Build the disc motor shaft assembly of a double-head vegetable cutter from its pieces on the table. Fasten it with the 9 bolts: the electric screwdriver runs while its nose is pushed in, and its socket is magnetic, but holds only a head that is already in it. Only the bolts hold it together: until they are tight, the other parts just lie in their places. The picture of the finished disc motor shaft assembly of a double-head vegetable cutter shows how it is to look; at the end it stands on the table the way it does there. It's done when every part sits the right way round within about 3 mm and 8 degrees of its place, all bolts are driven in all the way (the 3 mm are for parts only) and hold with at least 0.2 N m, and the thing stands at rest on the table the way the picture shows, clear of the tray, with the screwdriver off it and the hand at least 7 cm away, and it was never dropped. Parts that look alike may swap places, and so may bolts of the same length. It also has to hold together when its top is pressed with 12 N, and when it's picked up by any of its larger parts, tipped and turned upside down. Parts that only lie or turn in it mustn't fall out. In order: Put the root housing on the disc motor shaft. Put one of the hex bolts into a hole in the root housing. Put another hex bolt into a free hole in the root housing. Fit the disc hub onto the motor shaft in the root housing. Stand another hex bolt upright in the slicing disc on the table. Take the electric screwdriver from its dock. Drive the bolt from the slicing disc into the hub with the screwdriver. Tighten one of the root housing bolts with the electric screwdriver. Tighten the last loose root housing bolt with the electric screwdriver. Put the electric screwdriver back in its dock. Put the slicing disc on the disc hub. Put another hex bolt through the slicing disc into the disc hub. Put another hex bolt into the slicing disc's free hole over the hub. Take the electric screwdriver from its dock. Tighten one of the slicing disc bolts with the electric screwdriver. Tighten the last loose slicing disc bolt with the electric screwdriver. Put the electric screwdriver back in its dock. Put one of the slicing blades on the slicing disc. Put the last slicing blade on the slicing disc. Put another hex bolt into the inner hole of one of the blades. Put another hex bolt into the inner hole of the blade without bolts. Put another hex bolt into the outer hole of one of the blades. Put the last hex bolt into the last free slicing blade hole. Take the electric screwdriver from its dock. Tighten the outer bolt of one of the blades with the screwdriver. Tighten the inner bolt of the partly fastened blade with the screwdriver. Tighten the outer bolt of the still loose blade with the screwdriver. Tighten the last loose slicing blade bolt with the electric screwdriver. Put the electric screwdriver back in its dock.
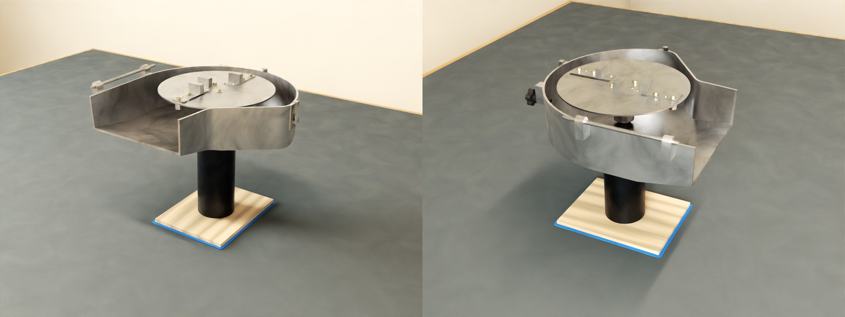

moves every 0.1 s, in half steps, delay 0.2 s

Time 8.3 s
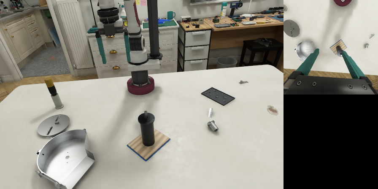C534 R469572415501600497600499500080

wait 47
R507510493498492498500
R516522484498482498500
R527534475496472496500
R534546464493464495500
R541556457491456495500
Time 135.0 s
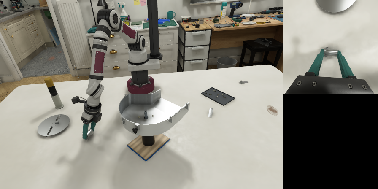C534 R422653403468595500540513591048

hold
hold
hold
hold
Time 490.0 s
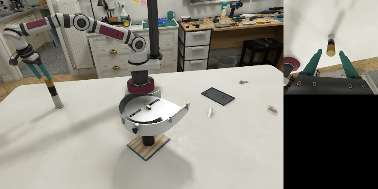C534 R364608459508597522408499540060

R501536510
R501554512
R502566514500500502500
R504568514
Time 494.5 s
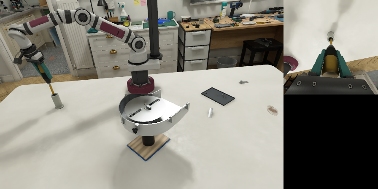C534 R365606463507597522407498537036

R537474423491438493500
R540476425493438493500
R542480425491440495500
R546480426491440495500
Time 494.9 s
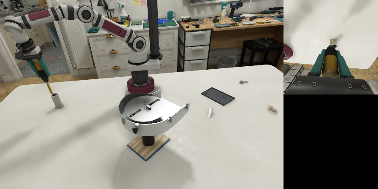C534 R373599447502598519400503496036

R548480430493438495500
R549480432493438495500
R549478434493440495500
R551478436493440495500
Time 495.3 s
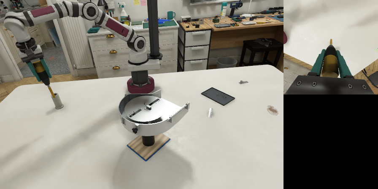C534 R383594431498599514413505451036

R555478437493438495500
R560480441494438497500
R562482443494440497500
R564480442494440497500
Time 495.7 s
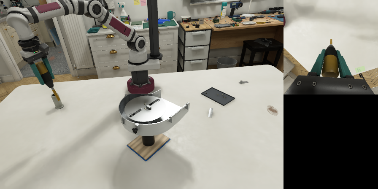C534 R395590418496600508445505416036

R564480442494438497500
R566480448494438497500
R569480452494440497500
R569480454494440499500
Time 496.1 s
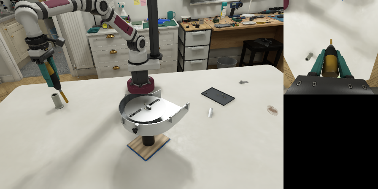C534 R410586406495600502490502401036

R570478458494438499500
R570478462494438499500
R570482464494440499500
R575482467494440499500
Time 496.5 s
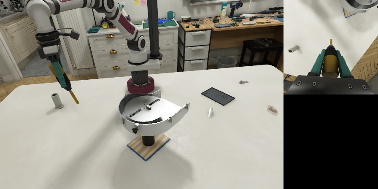C534 R425582396497600496536497407036

R577482471494438499500
R580484475494438499500
R580486477494440501500
R580486479492440501500
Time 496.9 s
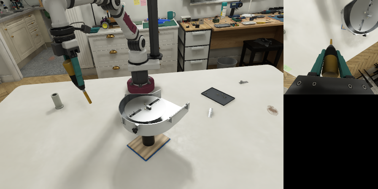C534 R441578390500600491575494434036

R583490482492438499500
R583490486492438499500
R581490489492440501500
R581490491492440501500
